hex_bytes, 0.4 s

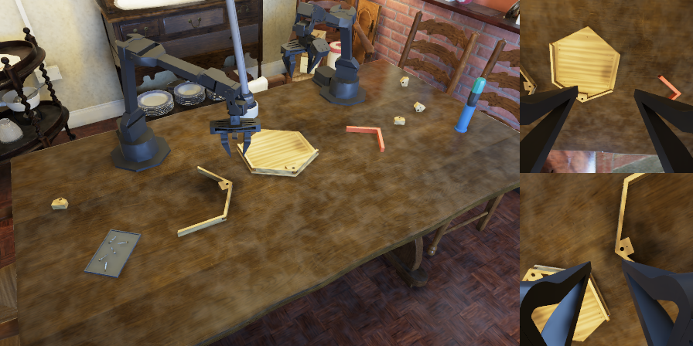R -73 714 914, 1 99 -12, -100 0 -9, 36. L 134 568 1161, -3 100 2, 88 2 47, 66. Camera 1619, 0 66 75, 100 0 0

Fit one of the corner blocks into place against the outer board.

A22985B3F7C18EA9A8937800800800800800800000
